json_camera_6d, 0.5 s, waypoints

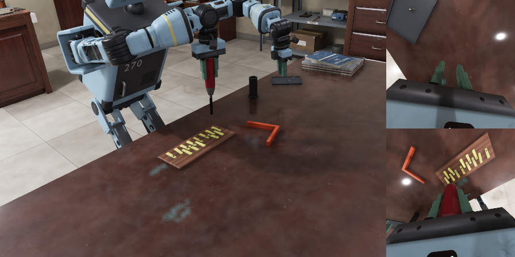R 61 -195 1310, 7 87 48, -92 25 -31, 33. L 416 -260 1688, 16 86 49, 26 44 -86, 29. Base. Camera 731, -8 -87 -48
{"right": {"position": [0.061, -0.195, 1.310], "rotation": [0.395, 0.420, -0.817, -0.916, 0.252, -0.313], "gripper": 0.033}, "left": {"position": [0.416, -0.260, 1.688], "rotation": [0.952, -0.267, 0.151, 0.260, 0.441, -0.859], "gripper": 0.029}, "base": [0.000, 0.000, 0.000]}

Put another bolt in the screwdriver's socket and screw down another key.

{"right": {"position": [0.061, -0.196, 1.309], "rotation": [0.395, 0.420, -0.817, -0.916, 0.252, -0.313], "gripper": 0.000}, "left": {"position": [0.450, -0.280, 1.755], "rotation": [0.501, -0.493, 0.711, 0.859, 0.183, -0.478], "gripper": 0.018}, "base": [0.000, 0.000, 0.000]}
